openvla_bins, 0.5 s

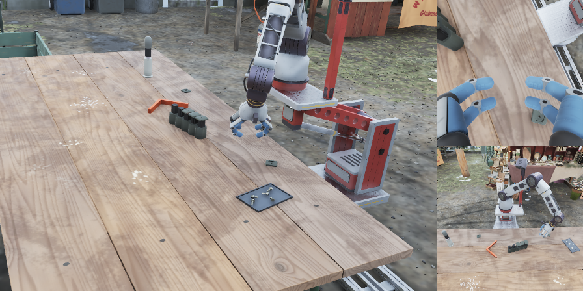R 104 -44 1726, -11 65 75, 99 2 12, 47, tips 18 -32 131, 18 31 131, -18 32 130, -18 -31 130. Base. Camera 1544, 7 -90 -44

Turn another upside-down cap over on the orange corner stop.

182 179 103 127 164 146 95 128 128 128 128 128 128 128 128 128 128 128 128 128 128 128
